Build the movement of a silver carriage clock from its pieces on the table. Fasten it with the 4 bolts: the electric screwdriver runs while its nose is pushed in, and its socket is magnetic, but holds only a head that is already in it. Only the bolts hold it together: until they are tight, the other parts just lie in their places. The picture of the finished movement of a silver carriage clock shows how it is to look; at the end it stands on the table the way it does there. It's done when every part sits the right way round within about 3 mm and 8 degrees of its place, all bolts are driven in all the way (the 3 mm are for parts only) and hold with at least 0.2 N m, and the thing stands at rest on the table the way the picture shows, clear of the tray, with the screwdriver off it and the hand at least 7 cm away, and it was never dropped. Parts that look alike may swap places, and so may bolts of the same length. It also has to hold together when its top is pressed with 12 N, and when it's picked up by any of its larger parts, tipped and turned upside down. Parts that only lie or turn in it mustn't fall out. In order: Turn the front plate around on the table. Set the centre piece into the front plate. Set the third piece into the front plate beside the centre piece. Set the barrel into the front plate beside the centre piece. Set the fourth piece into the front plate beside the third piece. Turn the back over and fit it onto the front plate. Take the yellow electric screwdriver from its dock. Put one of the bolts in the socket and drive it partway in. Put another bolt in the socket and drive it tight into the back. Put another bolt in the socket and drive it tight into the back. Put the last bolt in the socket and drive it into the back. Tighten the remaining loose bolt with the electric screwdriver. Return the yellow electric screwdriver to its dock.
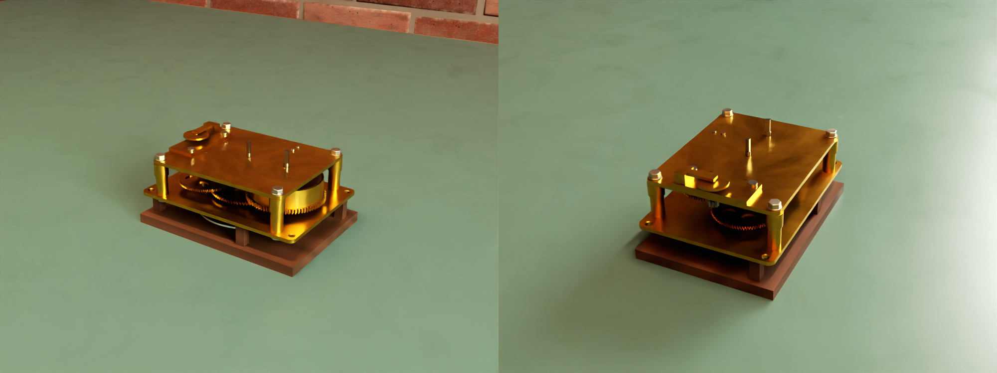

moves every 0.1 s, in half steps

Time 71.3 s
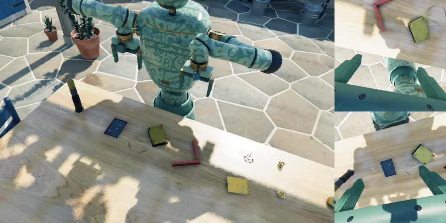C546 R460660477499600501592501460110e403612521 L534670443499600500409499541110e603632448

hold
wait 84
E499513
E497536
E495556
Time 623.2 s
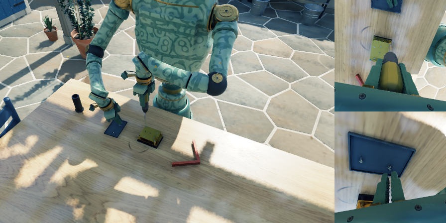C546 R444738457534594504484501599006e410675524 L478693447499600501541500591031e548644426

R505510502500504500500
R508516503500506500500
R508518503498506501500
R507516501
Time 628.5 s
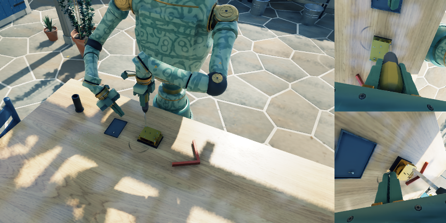C546 R450722457560576476577454544002e404675540 L478692447499600501541500591031e548644426

R505490498531552471500
R506490499530548469500
R504490498532548468500
R504490498533546467500
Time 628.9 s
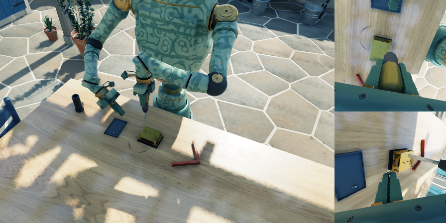C546 R451720456566569469573431502002e404675544 L478692447499600501541500591031e548644426

R504490498535546466500
R504492500535544466500e505504515
R504494500536542468500
R504494498538542467500
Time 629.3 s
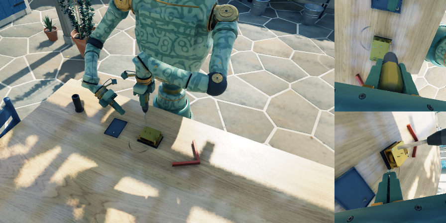C546 R452717455570560463544421457002e405675547 L478692447499600501541500591031e548644426

R502498499541540468500 L500496500500498500500
R503500501543540469500 L496494500500492500500
R503502501544538471500 L488490499498484501500
R503502501547536472500 L479482496498472501500
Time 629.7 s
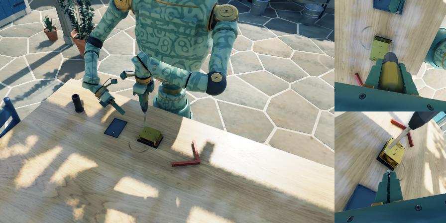C546 R452717454572557460510434425002e404674548 L477692447499600500535500594031e547643426

R502504499547536472500 L471476494500460500500e473480499
R503506501547538472500 L464470492500448500500
R503506501548538474500 L459468492500444500500
R503504501548536474500 L458472495499450503500
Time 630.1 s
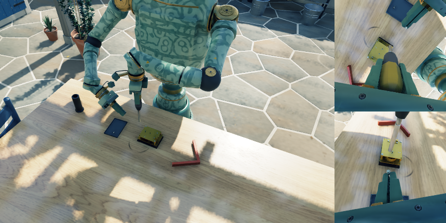C546 R453718454572556460477465409002e402673547 L470686445500600500501500600031e540636426

R504506498546534475500 L462482499501460502500
R512512497537530479500e508506494 L469492503500474500500
R518518492526522484500 L472498506500486500500
R526526488516512491500 L477504508
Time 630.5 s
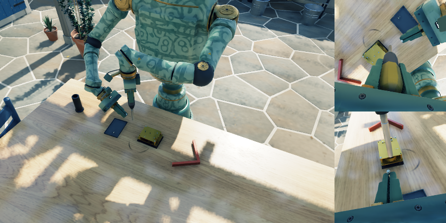C546 R454721452573555460454496411002e403674545 L463685445499600500480500598031e533633428

R528528485507506497500 L484506507
R523524487 L489504505
R515514493 L494500505
hold
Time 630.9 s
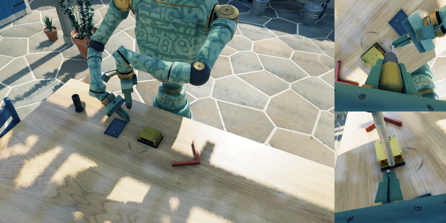C546 R459726450573556460452500412002e407677542 L460686446499600500480500598031e530634429

hold
R500500500
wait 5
L500498500
hold
hold
hold
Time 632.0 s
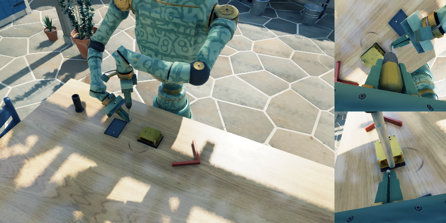C546 R459726450573556459452499412002e407677542 L460686446499600500480500598031e530634429

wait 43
R500498500
R500498496
R500496491
R501494488
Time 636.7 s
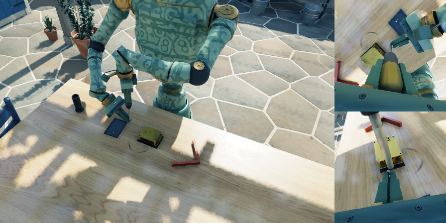C546 R459726449573556459452499412002e407677541 L460686446499600500480500598031e530634429

R502492490
R500490496 L501496502500504500500
R500490500 L501496502500512500500
R500494500 L501498502500520500500
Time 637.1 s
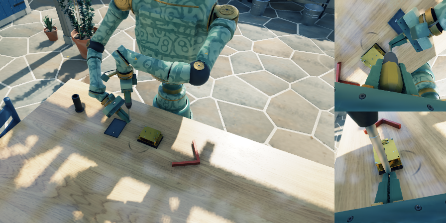C546 R459724447573556459452499413002e407677540 L460686446499600500482500598031e530634429

R500496500 L503498501500526500500e502514504
L502498499498532501500
L500500500500536500500
L501500502499538498500
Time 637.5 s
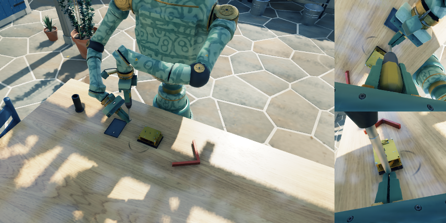C546 R459724447572556460452499412001e407676540 L460686446499600501506500600031e531637430

L501500502499538498500
R500496500499500498500 L503500501500536500500
L502500499500536500500
L502500499499536498500
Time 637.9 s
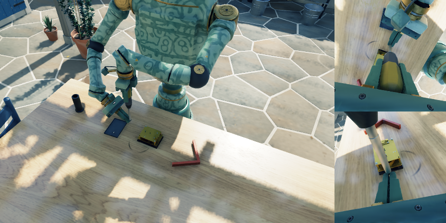C546 R459724447573556460452500412001e407677540 L460686446498600500530500596031e531638431

R501498502 L501500502499536498500
L501500502498538501500
R501496502 L501498502500538500500e498516505
L500498500500536500500
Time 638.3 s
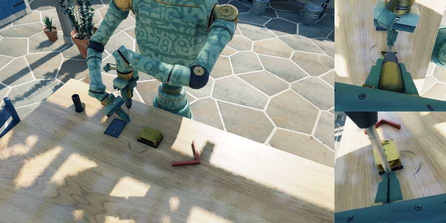C546 R459724447573555459452500413001e407677540 L460686447499600501558500582031e530640431

L500500500498536501500
L501500502498538501500
L501500502498536501500
L500500500500536500500
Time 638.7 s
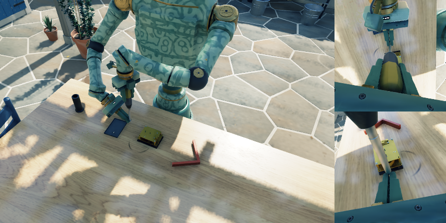C546 R459724447573556459452500413001e407677540 L459686447499600500577501563031e530642432

L500500500500526500500
L500500500498506501500
L501498502498488501500
L500498500500480500500
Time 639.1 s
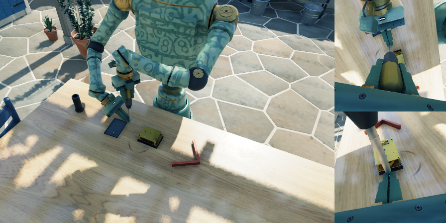C546 R459724447573555459452500413000e407677540 L459686447499600500582501557031e530643432

L500498500500482500500
L500498500498490501500
L501498502498496501500
hold
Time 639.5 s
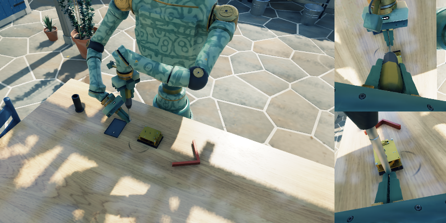C546 R459724447573555459452499413002e407677540 L459686447499600500577501564031e530642432

hold
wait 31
R502500499500500500514
R502500499500500500512
hold
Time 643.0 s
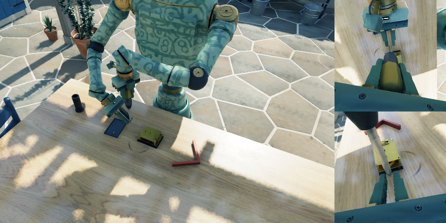C546 R459724447573555459452500413014e407677540 L459686447499600500577501564031e530642432

hold
hold
R499498503
hold
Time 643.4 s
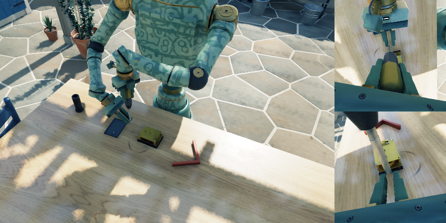C546 R459724447573555459452500413014e407677540 L459686447499600500577501564031e530642432

R497496503 L500492500
R495496504 L500484500
R497494503 L502478499
R499494503499498498497 L505476498501498502500
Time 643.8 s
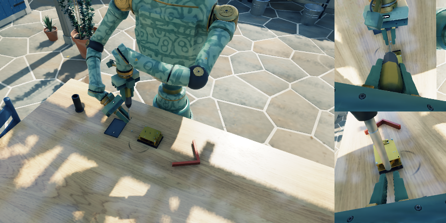C546 R458723448573555459452500413014e406676540 L459684447499600500577501564031e530640431

R503492503498498496507 L515486489502490504500e518502492
R507492501498498495508 L524496476504482505500
R510494502498496495500 L535510466506476508500
R510494502498496495500 L544518460507470510500
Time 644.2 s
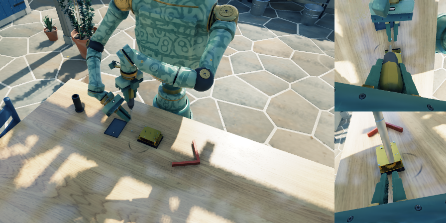C546 R459722448575552460453500411010e406677540 L464683442495600502569502573031e537642429

R509496500498496495500 L546522457507468510500
R510496502496496495500 L546522455509468509500
R510494502496498495500 L543524459509470509500
R512494501498498495497 L537522466508472507500
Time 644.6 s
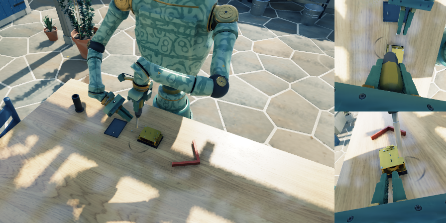C546 R461721448578549461456499410010e407677540 L472688434487599506552502585031e552648427

R512494501498496495500 L529524476506480504500
R510494502497496493495 L516526486503490503500
R510494502497496493500 L506524495e510524513
R510496502498498495500 L502514499
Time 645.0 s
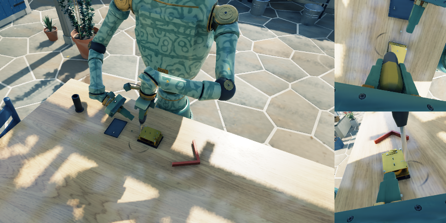C546 R463720448581544462458500409000e409678540 L477694429483598508541500591031e558652429

R509496500498498495500 L501506502
R507496501
R504496500498498496500
R503496501
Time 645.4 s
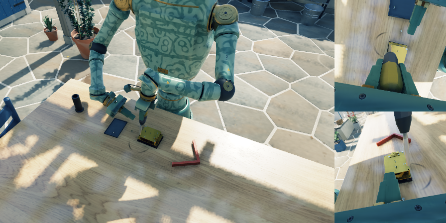C546 R465719448583541463459500409000e410679540 L477695429483598507541500591031e558653429

R503498501
hold
hold
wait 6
L500496500500498500500
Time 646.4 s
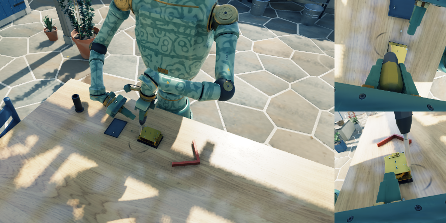C546 R465719448583540463459500409000e410679539 L477695429483598507541500591031e558653429

hold
hold
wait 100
R500500500498498505500 L503490501
R499502498494496511500 L506482499
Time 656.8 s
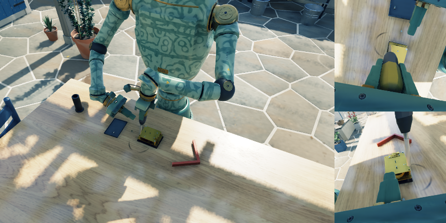C546 R465719448583541463460499408000e410679539 L478695429483598507541500591031e558653429

R498504496490494522500 L523472496498500496500
R498508495487490534500 L541466494497500493500
R497510493486484546500 L564466491493500485500
R494512492483478554500 L579472490491500480500
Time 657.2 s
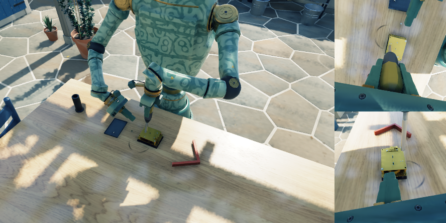C546 R465721447574557465469482406000e408677537 L486689428489599505541501591031e563647426

R492514493484474556500 L571480492492500482500
R492514493486472557500 L550484495496500486500
R492512493488470556500 L526490499
R490512492492466556500e507492453
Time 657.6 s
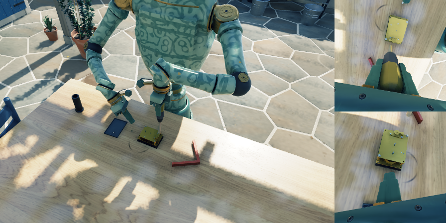C546 R464724446553580470500465406000e406674529 L496686426498600501541500591031e569641424

R490512492496464554500 L503498501
R490510493498462554500
R490508493502462552500
R490508493505460550500
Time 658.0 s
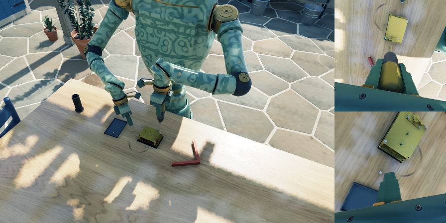C546 R462727444529593478534469411000e409672518 L497686426498600501541500591031e569641423

R491508495509460549500
R489508496512460545500
R491514495510466537500
R494522496511476528500
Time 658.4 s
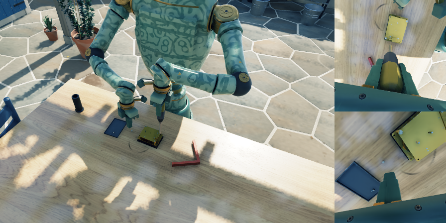C546 R460730443498599490567494426000e415669506 L497686426498600501541500591031e569641423

R498532501507486516500
R501536502
R499532503
R500520500498500501500
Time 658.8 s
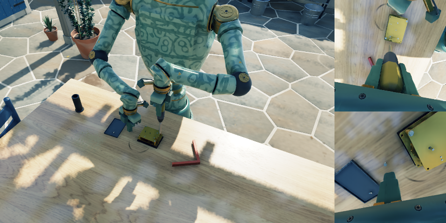C546 R459737443491599493572501430000e419670504 L497686426498600501541500591031e570641423

R501510502
hold
hold
hold
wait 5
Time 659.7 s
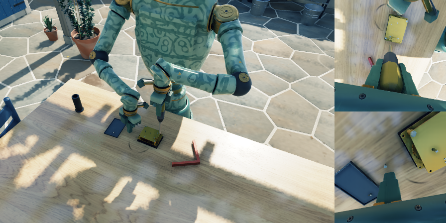C546 R459739443491599492572501430000e420671504 L497686426498600501541500591031e570641423

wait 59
R500500500
R500502500
R500506500
R501512502
R501516502
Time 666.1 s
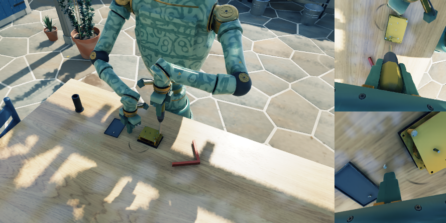C546 R459740443491599492572501430000e420671504 L497686426498600501541500591031e570641423

R500518500
R501514502
R503508503
R504502505
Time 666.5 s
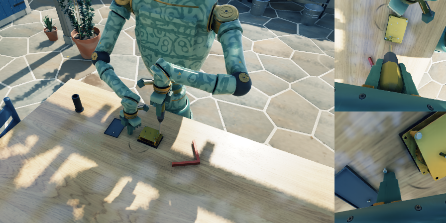C546 R459743443491599492572501430000e421672505 L497686426498600501541500591031e570641423

R504500505
R504500505
R504498505
R504496505
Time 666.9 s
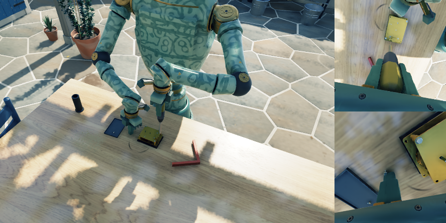C546 R460743444491599492572501430000e421672505 L497686426498600501541500591031e570641423

R502492505
R502488504
R500482500
R499482498
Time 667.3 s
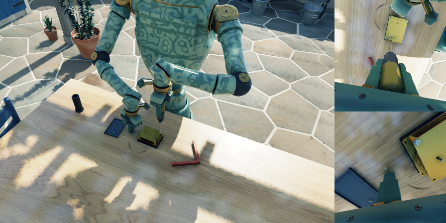C546 R461741445491599492572501430000e421672505 L497686426498600501541500591031e570641423

R497486499500500500514
R497490499500500500508
R500494500
hold
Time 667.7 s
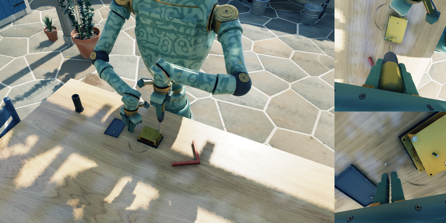C546 R460739444491599492572501431006e420671505 L497686426498600501541500591031e570641423

hold
hold
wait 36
R502500504500504500500
R501502508500510500500
